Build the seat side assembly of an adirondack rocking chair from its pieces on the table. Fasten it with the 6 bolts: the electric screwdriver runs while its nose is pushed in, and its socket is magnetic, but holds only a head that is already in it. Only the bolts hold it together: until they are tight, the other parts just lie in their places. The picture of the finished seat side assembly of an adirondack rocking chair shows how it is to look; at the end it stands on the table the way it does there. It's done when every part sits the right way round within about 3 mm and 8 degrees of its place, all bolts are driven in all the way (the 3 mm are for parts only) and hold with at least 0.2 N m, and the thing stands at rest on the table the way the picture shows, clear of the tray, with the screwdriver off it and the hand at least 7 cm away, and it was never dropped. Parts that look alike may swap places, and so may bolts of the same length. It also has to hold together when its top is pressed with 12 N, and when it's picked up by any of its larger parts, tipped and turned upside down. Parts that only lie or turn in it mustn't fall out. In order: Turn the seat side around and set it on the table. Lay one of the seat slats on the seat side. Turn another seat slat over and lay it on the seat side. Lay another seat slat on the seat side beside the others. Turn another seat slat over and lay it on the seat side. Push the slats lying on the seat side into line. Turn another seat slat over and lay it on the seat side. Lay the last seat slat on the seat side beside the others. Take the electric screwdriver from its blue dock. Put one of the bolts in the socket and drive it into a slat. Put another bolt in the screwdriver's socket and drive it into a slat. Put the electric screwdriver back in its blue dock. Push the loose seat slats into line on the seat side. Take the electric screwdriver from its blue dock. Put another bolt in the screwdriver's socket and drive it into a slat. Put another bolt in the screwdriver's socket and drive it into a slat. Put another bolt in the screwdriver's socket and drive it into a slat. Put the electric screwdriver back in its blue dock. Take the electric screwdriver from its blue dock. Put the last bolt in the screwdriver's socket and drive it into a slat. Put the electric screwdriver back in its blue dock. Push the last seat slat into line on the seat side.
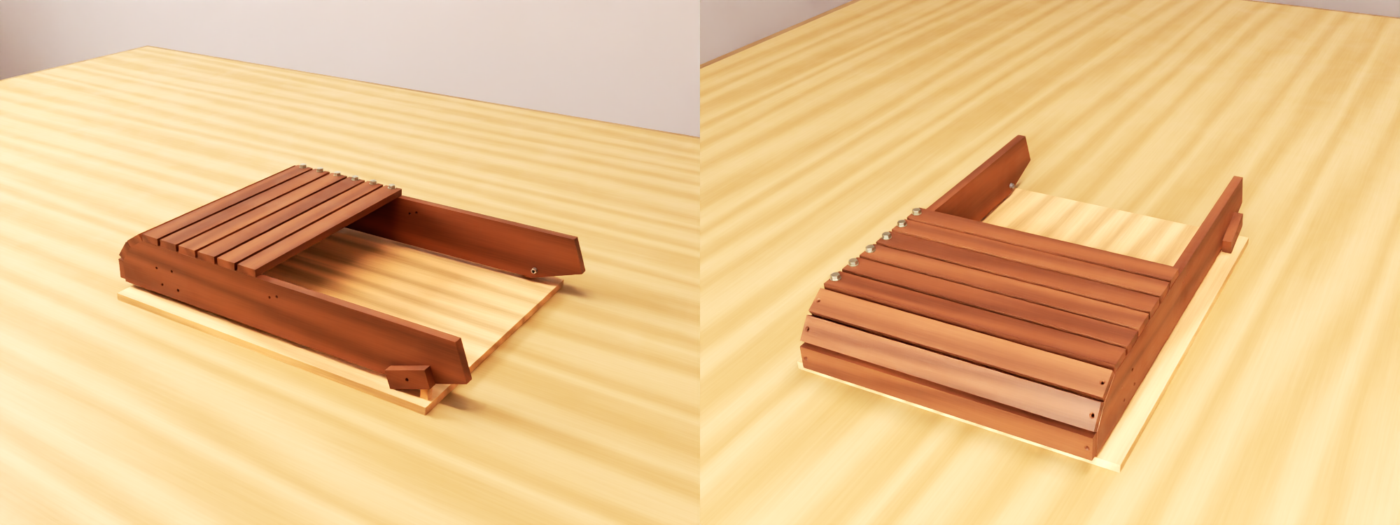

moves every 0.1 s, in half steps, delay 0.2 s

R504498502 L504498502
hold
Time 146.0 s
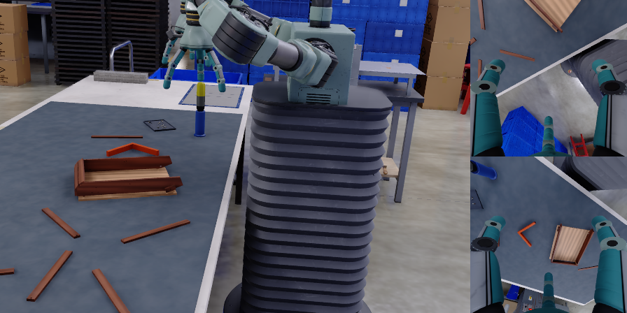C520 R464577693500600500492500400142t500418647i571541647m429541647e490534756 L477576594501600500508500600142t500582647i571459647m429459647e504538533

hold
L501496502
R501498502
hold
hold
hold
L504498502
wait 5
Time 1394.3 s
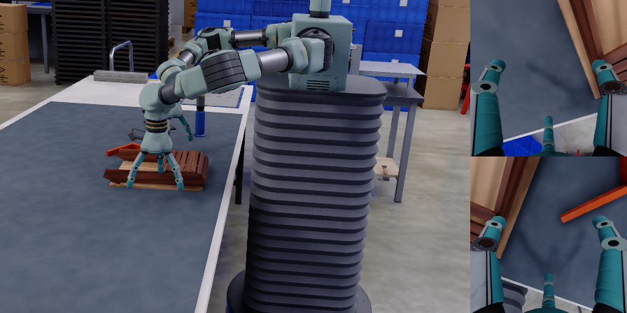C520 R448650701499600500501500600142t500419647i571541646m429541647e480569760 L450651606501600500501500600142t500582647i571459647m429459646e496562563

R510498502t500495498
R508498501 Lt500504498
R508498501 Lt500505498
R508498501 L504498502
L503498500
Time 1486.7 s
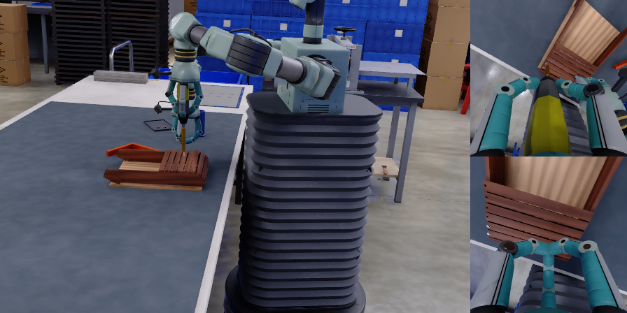C520 R464641663500599490525510596000t500494632i505503632m494503632e466568739 L466605630499600501413498550027t500521645i520488645m483489644e511552575

Lt502484492
Lt502484492
Lt502484492
Lt502484492
Lt502484492
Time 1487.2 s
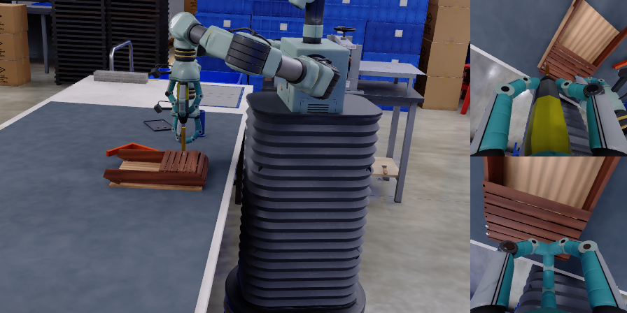C520 R464641664500599489525510596000t500494632i505503632m494503632e466568739 L466605630499600501414498550027t500521645i520488645m483489644e511552575

Lt502484492
Lt502484492
R501502502 L503502503t502484492
R503510500 L503512503t502484492
R503522500 L503526503t502484492i466518476
R504532499 L501540502t502484492
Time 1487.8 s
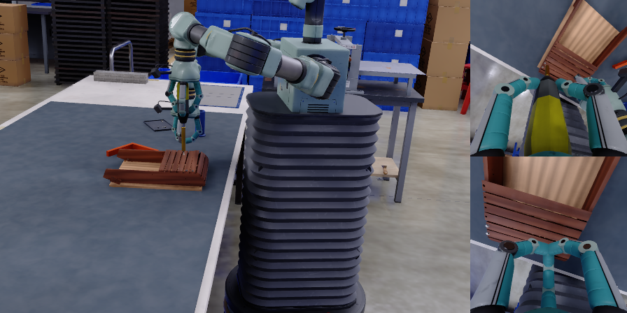C520 R464641664500599489525510596000t500494632i505503632m494503632e466568739 L466605630499600501414498550027t500521645i520488645m483489644e510552575

R504534499 L502546499t502484492
R506532498 L502544499t502484492i467517476
R504522499 L502530499t502484492
R504512499 Lt502484492
Lt502484492
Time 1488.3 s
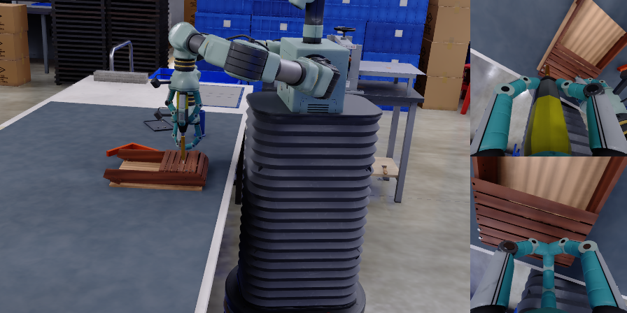C520 R465647663500599489525510596000t500494632i505503632m494503632e466573738 L466613630499600501413498550027t500521645i520488645m483489644e510557574

R501498502500502500500 Lt502484492
Lt502484492
Lt502484492
Lt502484492
R504498502 Lt502484492i467518476
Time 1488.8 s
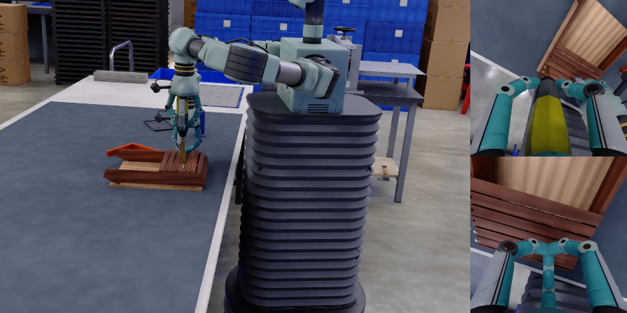C520 R465649663500599490526510596000t500494632i505503632m494503632e466573737 L466615630499600501414498550027t500521645i520488645m483489644e510558574

Lt502484492
Lt502484492
Lt502484492m526509485
Lt502484492
Lt502484492
Lt502484492
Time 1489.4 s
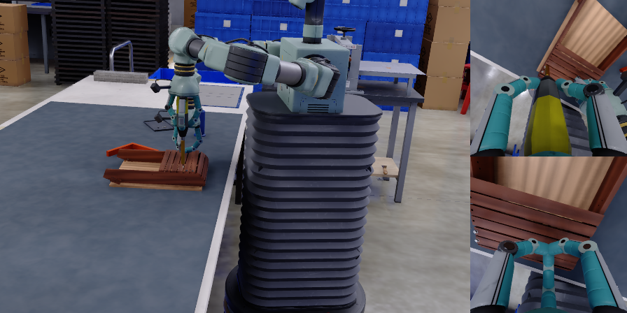C520 R465649663500599490526510596000t500494632i505503632m494503632e466573737 L466615630499600501414498550027t500521645i520488645m483489644e510558574

Lt502484492
Lt502484492
Lt502484492
Lt502484492
Lt502484492
Lt502484492
Lt502484491
Lt502484491
Lt502483492i466518476
Lt502482491i463520471m528510483
Lt502481491i462520470m529511482
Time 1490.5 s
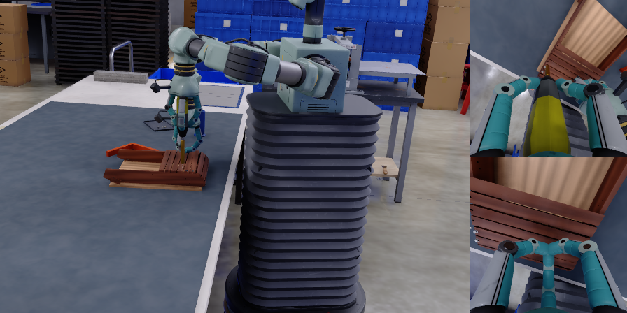C520 R465649663500599490526510596000t500494632i505503632m494503632e466573737 L466615630499600501414498550027t500521644i520488645m483489644e509558574

Lt502481490i464519472
Lt502481491i466518475m528510482
Lt502482491
Lt502482491
Lt502482491m528510483
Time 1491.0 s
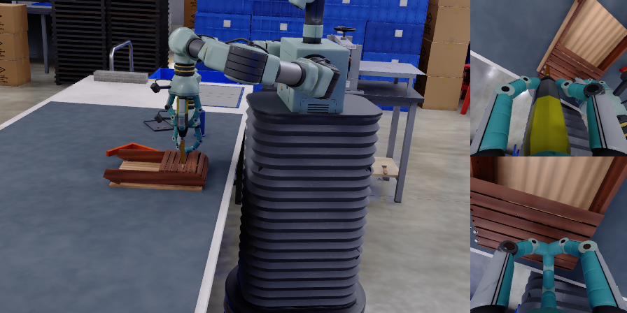C520 R465649663500599490526510596000t500494632i505503632m494503632e466573737 L466615630499600501414498550027t500520645i520488645m483490644e509558574

Lt502482491i465519474
Lt502482491
Lt502482491i466518475
Lt502482491
Lt502482491
Lt502482491
Lt502482491
Lt502482491
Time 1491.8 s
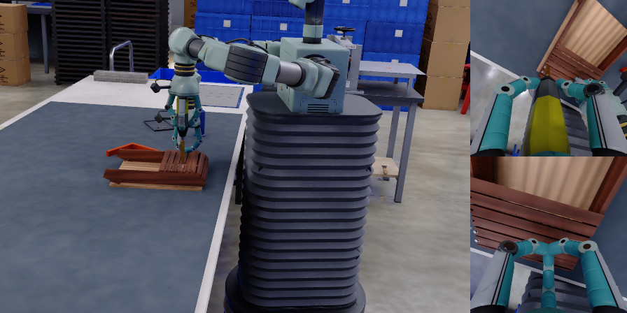C520 R465649663500599490526510596000t500494632i505503632m494503632e466573737 L466615630499600501414498550027t500520645i520488645m483490644e509558574

Lt502482491m527510483
Lt502482491
Lt502482491i466519474
Lt502482491
Lt502482491
Lt502482491
Lt502482491
Lt502482491
Lt502482491
Lt502482491
Lt502482491
Lt502482491
Lt502482491
Lt502482491
Lt502482490
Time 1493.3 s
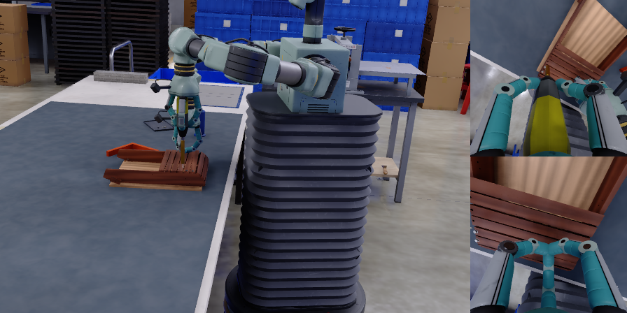C520 R465649663500599490526510596000t500494632i505503632m494503632e466573737 L466615630499600501414498550027t500521645i520488645m483490644e509558574

Lt502482490
Lt502482491i465519474
Lt502481491i465519473m528510483
Lt502481490
Lt502481491i465519474
Lt502481491i466519475
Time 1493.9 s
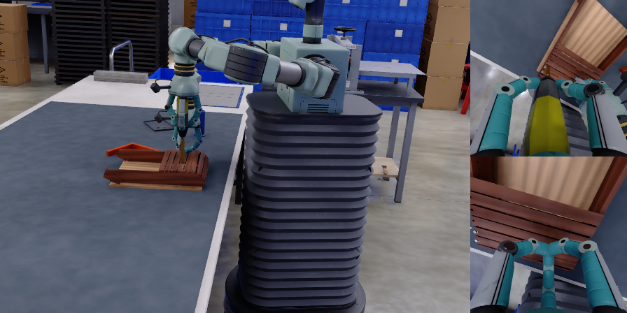C520 R465649663500599490526510596000t500494632i505503632m494503632e466573737 L466615630499600501414498550027t500521645i520488645m483490644e509558574

Lt502481491
Lt502482490i466518475
Lt502482491i468518477m527510484
Lt502482491i468517478
Lt502483491i467518476m526509484
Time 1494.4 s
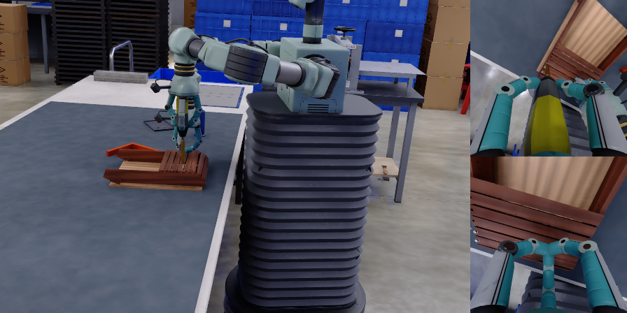C520 R465649663500599490526510596000t500494632i505503632m494503632e466573737 L466615630499600501414498550027t500521645i520488645m483490644e509558574

Lt502483491
Lt502483491
Lt502483491
Lt502483491
Lt502482491
Lt502482491
Lt502482491
Lt502483491
Lt502483491
Lt502483491
Lt502483491
Lt502482491
Lt502482491
Lt502482491
Lt502482491
Lt502483491
Lt502483491
Lt502483491
Lt502482491
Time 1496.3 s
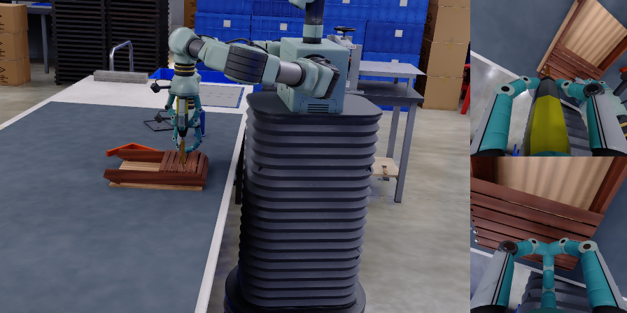C520 R465649663500599490526510596000t500494632i505503632m494503632e466573737 L466615630499600501414498550027t500520645i520488645m483490644e509558574

Lt502482491i467519476
Lt502482491
Lt502482491i467518476
Lt502482491i468518477
Lt502483491
Lt502483491i467518477
Lt502482491i467518476
Lt502482491
Lt502482491
Lt502482491i467518477
Lt502482491
Lt502482491
Lt502483491i468518477
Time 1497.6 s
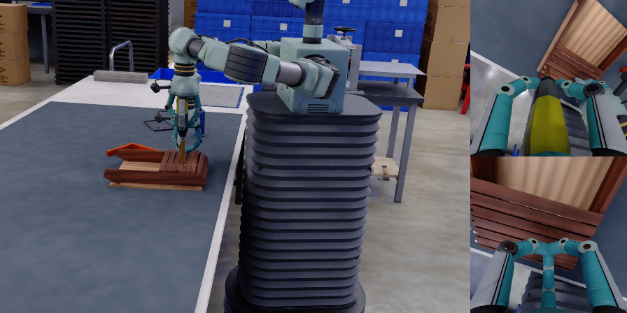C520 R465649663500599490526510596000t500494632i505503632m494503632e466573737 L466615630499600501414498550027t500520645i520488645m483489644e509558574

Lt502483491
Lt502482491
Lt502482491i467519476
Lt502482491
Lt502482491i467518477
Lt502482491i468518477
Lt502482491
Lt502482491
Lt502482491i467518477
Lt502482491
Lt502482491
Lt502482491i468518477
Lt502482491m526509485
Lt502482491
Lt502482491
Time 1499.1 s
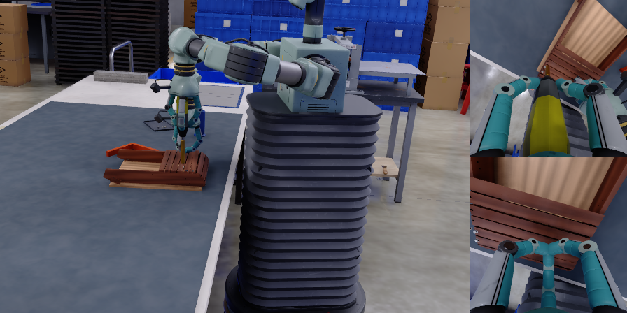C520 R465649663500599490526510596000t500494632i505503632m494503632e466573737 L466615630499600501414498550027t500520645i520488645m483489644e509558574

Lt502482491
Lt502482491
Lt502482491
Lt502482491
Lt502482491
Lt502482491
Lt502482491
Lt502482491
Lt502482491
Lt502482491
Lt502482491
Lt502482491
Lt502482491
Lt502482491
Lt502482491
Lt502482491
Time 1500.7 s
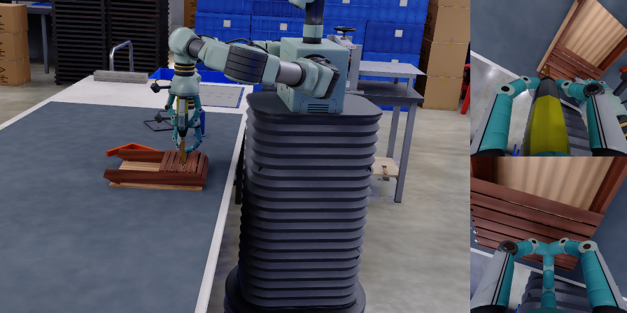C520 R465649663500599490526510596000t500494632i505503632m494503632e466573737 L466615630499600501414498550027t500520645i520488645m483489644e509558574

Lt502482491
Lt502482491m525510485
Lt502482491
Lt502482491
Lt502482491i467518477
Lt502482491
Lt502482491
Lt502482491
Lt502482491i468518477
Lt502482491
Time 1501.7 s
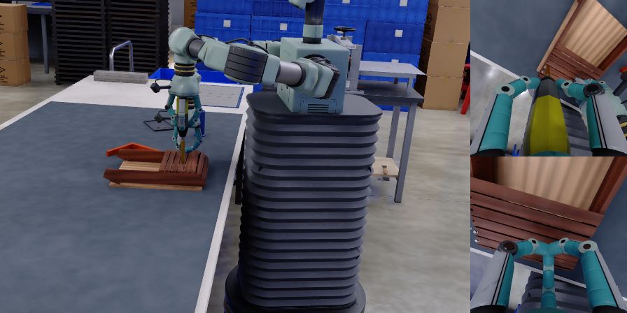C520 R465649663500599490526510596000t500494632i505503632m494503632e466573737 L466615630499600501414498550027t500520645i520488645m482490644e509558574

Lt502482491
Lt502482491
Lt502482491
Lt502482491
Lt502482491
Lt502482491
Lt502482491
Lt502482491
Lt502482491
Lt502482491
Lt502482491
Lt502482491i468519477
Lt502482491
Lt502482491
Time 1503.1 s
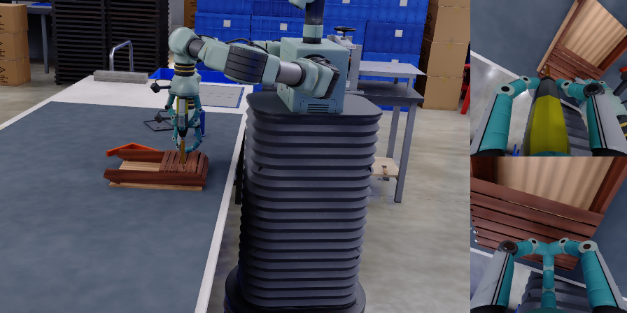C520 R465649663500599490526510596000t500494632i505503632m494503632e466573737 L466615630499600501414498550027t500520645i520488645m482490644e509558574

Lt502482491
Lt502482491
Lt502482491
Lt502482491
Lt502482491
Lt502482490i468518477
Lt502482490
Lt502482491i467518477
Lt502482490i466519475m526510484
Lt502481490
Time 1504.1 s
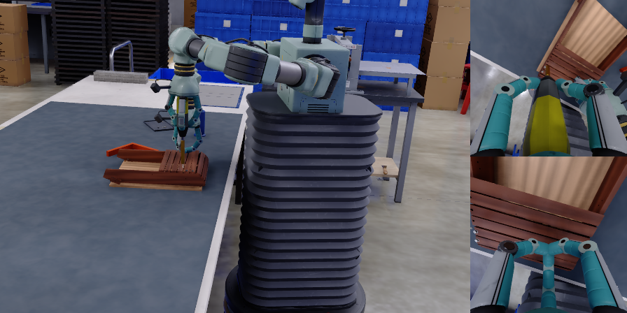C520 R465649663500599490526510596000t500494632i505503632m494503632e466573737 L466615630499600501414498550027t500520645i520488645m483490644e509558574

Lt502481490
Lt502481490m527510484
Lt502481490i467519476
Lt502481490
Lt502481490
Lt502481490
Lt502481490m526510484
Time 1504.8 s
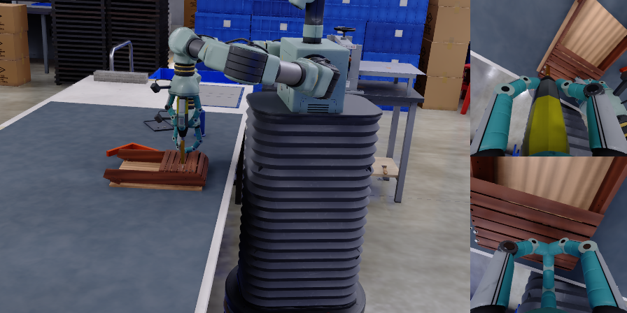C520 R465649663500599490526510596000t500494632i505503632m494503632e466573737 L466615630499600501414498550027t500520645i520488645m483490644e509558574

Lt502481490
Lt502481490
Lt502481490
Lt502481490
Lt502481490
Lt502481490
Lt502481490
Lt502481490
Lt502481490
Lt502481490
Lt502481490
Lt502481490
Lt502481490
Lt502481490
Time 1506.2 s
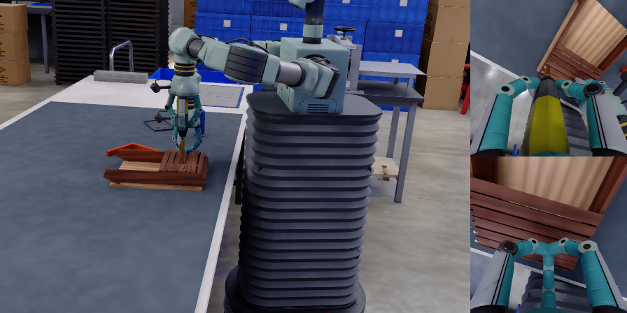C520 R465649663500599490526510596000t500494632i505503632m494503632e466573737 L466615630499600501414498550027t500520645i520488645m483490644e510558574

Lt502481490
Lt502481490
Lt502481490
Lt502481490
Lt502481490
Lt502481490
Lt502481490
Lt502481490
Lt502481490
Lt502481490
Lt502481490
Lt502481490
Lt502481490
Lt502481490
Lt502481490
Lt502481490
Lt502481490
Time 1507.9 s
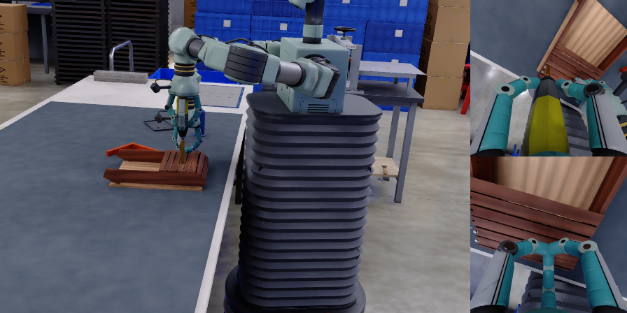C520 R465649663500599490526510596000t500494632i505503632m494503632e466573737 L466615630499600501414498550027t500520645i520488645m483490644e509558574

Lt502481490
Lt502481490
Lt502481490
Lt502481490
Lt502481490
Lt502481490
Lt502481490
Lt502481490
Lt502481490
Lt502481490
Lt502481490
Lt502481490
Lt502481490
Lt502481490
Lt502481490
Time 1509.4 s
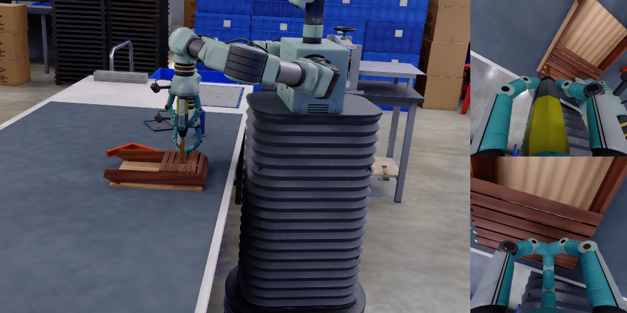C520 R465649663500599490526510596000t500494632i505503632m494503632e466573737 L466615630499600501414498550027t500520645i520488645m483490644e509558574

Lt502481490
Lt502481490
Lt502481490
Lt502481490
Lt502481490
Lt502481490
Lt502481490
Lt502481490
Lt502481490
Lt502481490
Lt502481490
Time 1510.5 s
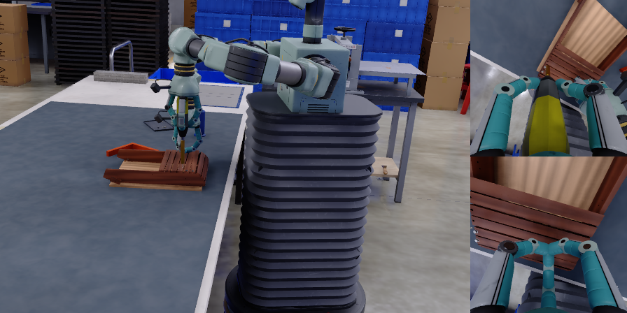C520 R465649663500599490526510596000t500494632i505503632m494503632e466573737 L466615630499600501414498550027t500520645i520488645m483490644e510558574

Lt502481490
Lt502481490
Lt502481490
Lt502481490
Lt502481490
Lt502481490
Lt502481490
Lt502481490
Lt502481490
Lt502481490
Lt502481490
Lt502481490
Lt502481490
Lt502481490
Lt502481490
Lt502481490
Lt502481490
Lt502481490
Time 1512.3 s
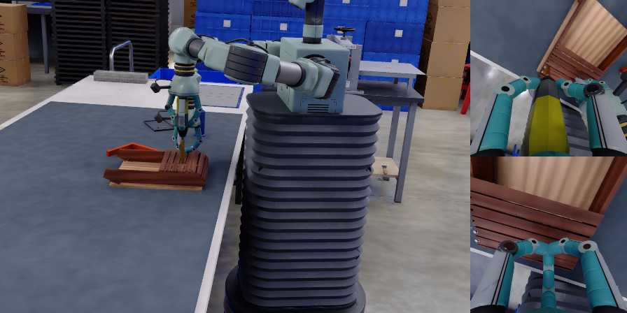C520 R465649663500599490526510596000t500494632i505503632m494503632e466573737 L466615630499600501414498550027t500520645i520488645m483490644e509558574

Lt502481490
Lt502481490
Lt502481490
Lt502481490
Lt502481490
Lt502481490
Lt502481490
Lt502481490
Lt502481490
Lt502481490
Lt502481490
Lt502481490
Lt502481490
Lt502481490
Lt502481490
Lt502481490
Lt502481490
Lt502481490
Lt502481490
Lt502481490
Lt502481490
Lt502481490
Lt502481490
Lt502481490
Lt502481490
Lt502481490
Lt502481490
Lt502481490
Lt502481490
Lt502481490
Lt502481490
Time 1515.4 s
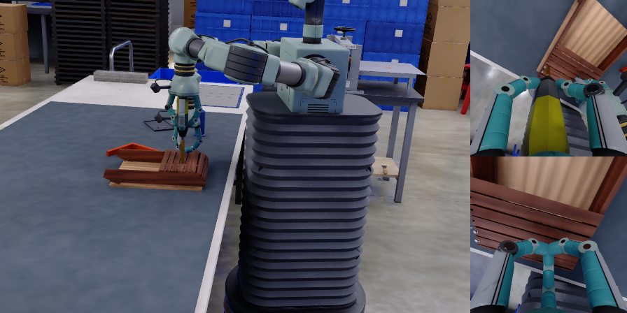C520 R465649663500599490526510596000t500494632i505503632m494503632e466573737 L466615630499600501414498550027t500520645i520488645m483490644e509558574

Lt502481490
Lt502481490
Lt502481490
Lt502481490
Lt502481490i467520476
Lt502481490
Lt502481490
Lt502481490i467519476
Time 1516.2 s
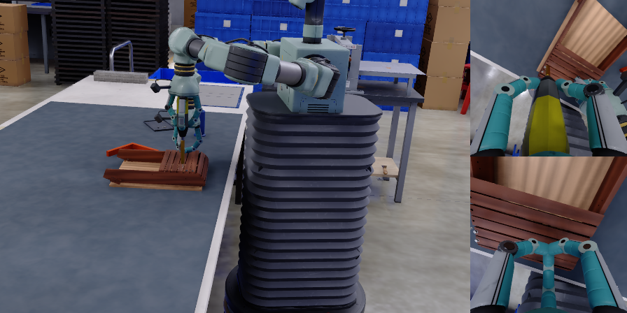C520 R465649663500599490526510596000t500494632i505503632m494503632e466573737 L466615630499600501414498550027t500520645i520488645m483490644e510558574

Lt502481490
Lt502481490
Lt502481490
Lt502481490
Lt502481490
Lt502481490
Lt502481490
Lt502481490
Lt502481490
Lt502481490
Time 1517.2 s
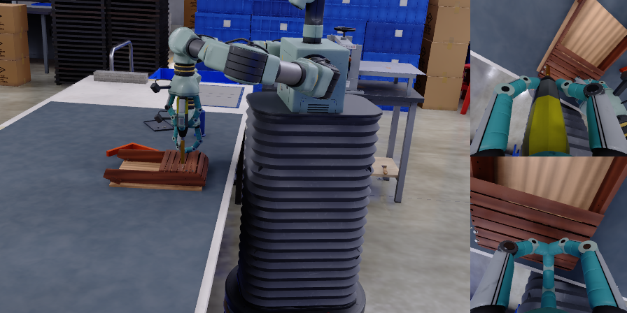C520 R465649663500599490526510596000t500494632i505503632m494503632e466573737 L466615630499600501414498550027t500520645i520488645m483490644e509558574

Lt502481490
Lt502481490
Lt502481490
Lt502481490
Lt502481490
Lt502481490
Lt502481490
Lt502481490
Lt502481490
Lt502481490
Lt502481490
Lt502481490
Lt502481490
Lt502481490
Lt502481490
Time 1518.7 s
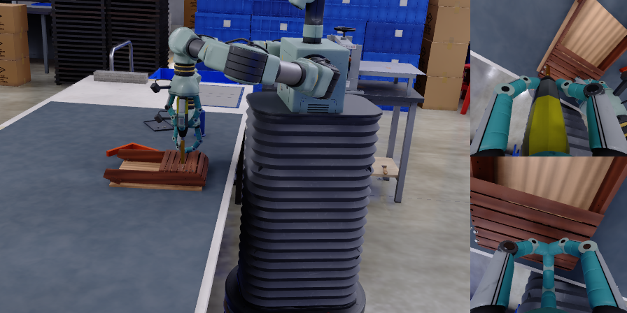C520 R465649663500599490526510596000t500494632i505503632m494503632e466573737 L466615630499600501414498550027t500520645i520488645m483490644e509558574

Lt502481490
Lt502481490
Lt502481490
Lt502481490
Lt502481490
Lt502481490
Lt502481490m526511484
Lt502481490
Lt502481490
Lt502481490
Lt502481490
Lt502481490
Lt502481490
Lt502481490
Lt502481490
Lt502481490
Lt502481490
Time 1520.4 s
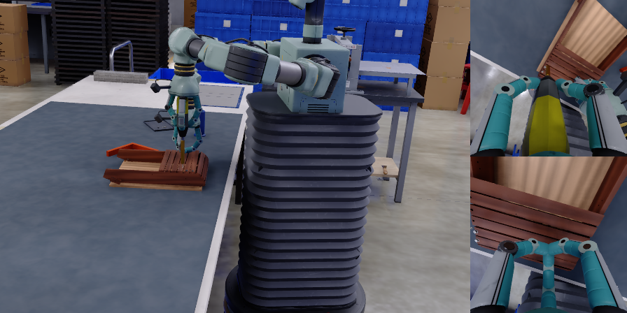C520 R465649663500599490526510596000t500494632i505503632m494503632e466573737 L466615630499600501414498550027t500520645i520488645m483490644e509558574

Lt502481490
Lt502481490
Lt502481490
Lt502481490
Lt502481490
Lt502481490
Lt502481490
Lt502481490
Lt502481490
Lt502481490
Lt502481490
Lt502481490
Lt502481490
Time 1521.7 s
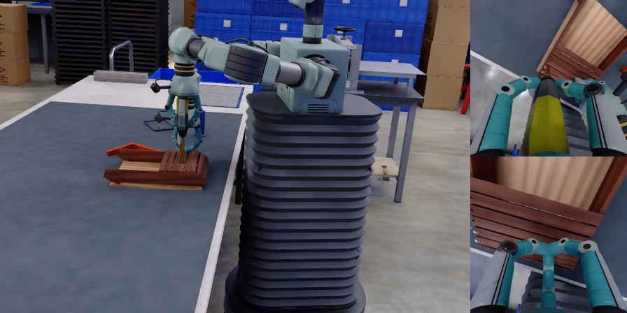C520 R465649663500599490526510596000t500494632i505503632m494503632e466573737 L466615630499600501414498550027t500520645i520488645m483490644e509558574

Lt502481490
Lt502481490
Lt502481490
Lt502481490
Lt502481490
Lt502481490
Lt502481490
Lt502481490
Lt502481490
Lt502481490
Lt502481490
Lt502481490
Lt502481490
L500496500t502481490
L497498500t502481490
L495500497t502481490
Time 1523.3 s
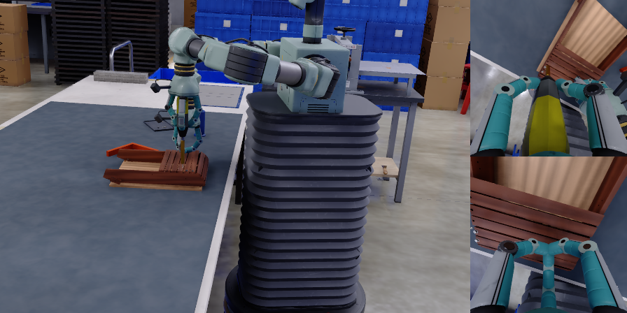C520 R465649663500599490526510596000t500494632i505503632m494503632e466573737 L466615630499600501414498550027t500520645i520488645m483490644e510558574

L493502498t502481490
L492502496t502481490
L493502498t502481490
L494500499t502481490
L497500500t502481490
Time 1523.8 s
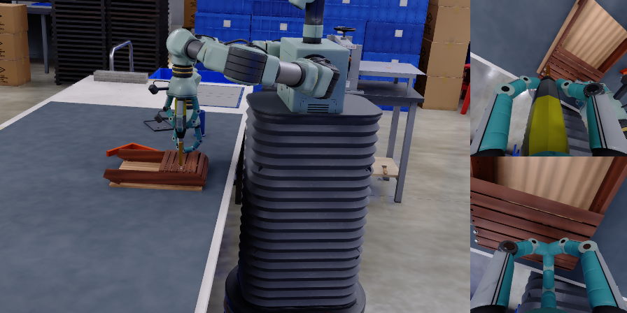C520 R465649663500599490526510596000t500494632i505503632m494503632e466573737 L464616629499600501414498550027t500520645i520488645m483490644e509559574

Lt502481490
L501498502t502481490
Lt502481490
L503498503t502481490
Lt502481490
Lt502481490
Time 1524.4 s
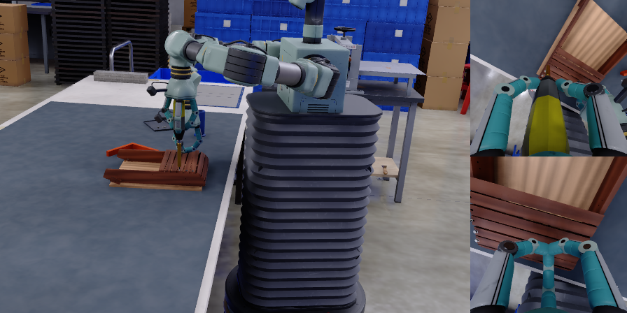C520 R465649663500599490526510596000t500494632i505503632m494503632e466573737 L463617629499600501414498550027t500520645i520488645m483490644e509559574

L503498503t502481490
Lt502481490
L503500503t502481490
L504500502t502481490
L503494503t502481490i468519477
Lt502481490
Lt502481490
Lt502481490i467519476
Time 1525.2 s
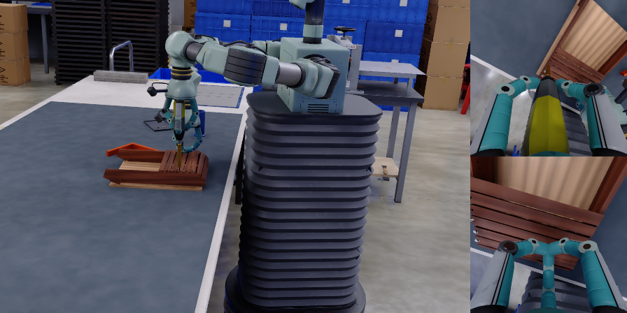C520 R465649663500599490526510596000t500494632i505503632m494503632e466573737 L463617629499600501414498550027t500520645i520488645m483490644e509559574

Lt502481490
Lt502481490
Lt502481490
L504496502t502481490
L504498502t502481490
Lt502481490
Lt502481490
Lt502481490
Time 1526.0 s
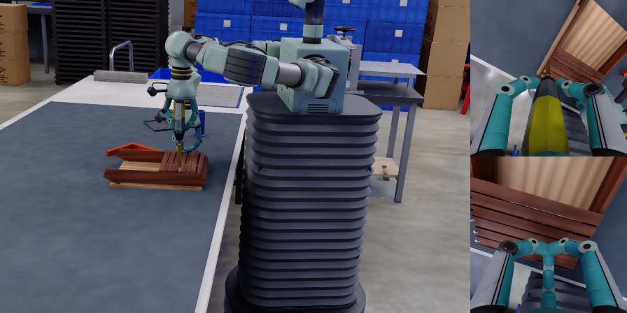C520 R465649663500599490526510596000t500494632i505503632m494503632e466573737 L463617629499600501414498550027t500520645i520488645m483490644e509559574

Lt502481490
Lt502481490i468519477
Lt502481490
Lt502481490
Lt502481490i467519476
Lt502481490
Lt502481490
L501496502t502481490
L501494502t502481490i468519477
L503488503t502481490
L505484503t502481490i467519476
L507480505t502481490
L507482505t502481490
L505486506t502481490
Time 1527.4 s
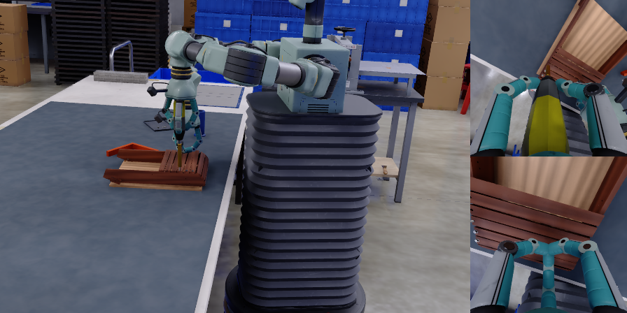C520 R465649663500599490526510596000t500494632i505503632m494503632e466573737 L464617629499600501413498550027t500520645i520488645m483490644e509559574

L504490505t502481490
Lt502481490
Lt502481490
Lt502481490
Lt502481490
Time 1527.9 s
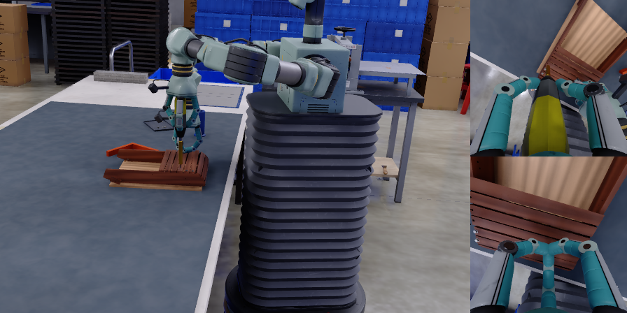C520 R465649663500599490526510596000t500494632i505503632m494503632e466573737 L464615629499600501414498550027t500520645i520488645m483490644e509558574

Lt502481490
Lt502481490
Lt502481490
Lt502481490
Lt502481490
Lt502481490
Lt502481490
Lt502481490
Lt502481490
Lt502481490
Lt502481490
Lt502481490
Lt502481490
Lt502481490
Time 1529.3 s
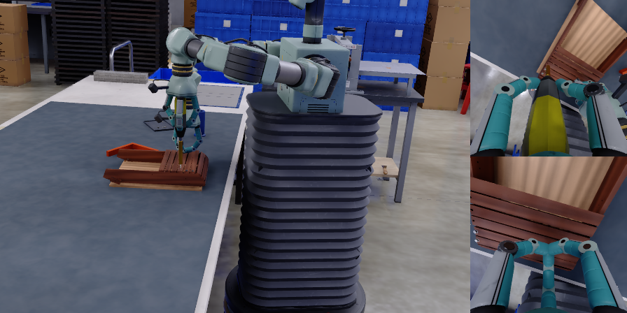C520 R465649663500599490526510596000t500494632i505503632m494503632e466573737 L464615629499600501414498550027t500520645i520488645m483490644e509558574

Lt502481490
Lt502481490
Lt502481490
Lt502481490
Lt502481490
Lt502481490
Lt502481490
Lt502481490
Lt502481490
Lt502481490
